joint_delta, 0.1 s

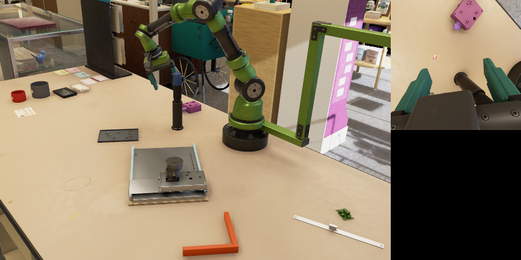R joints 26 27 -49 102 -24 85 34, 97 -346 157, -37 10 -92, -67 66 34, 84. Camera 991 820 658, -60 -67 -44, -75 66 2

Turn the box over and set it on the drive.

R491518437554542410661500
